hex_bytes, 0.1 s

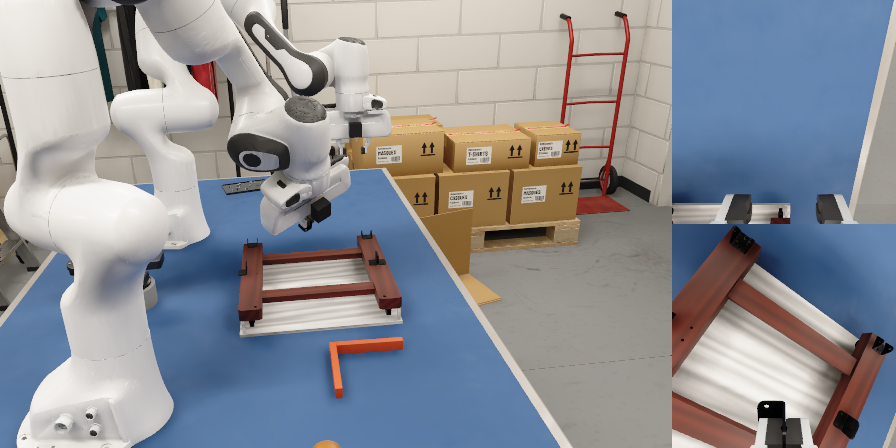R -71 445 1113, -5 89 46, 76 -26 59, 1. L 34 419 1540, 0 100 -1, 99 0 11, 41. Camera 618, -1 38 93, 100 3 0

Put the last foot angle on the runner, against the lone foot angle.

82E7C582783D7D0631FF37FE8018008008008017C5
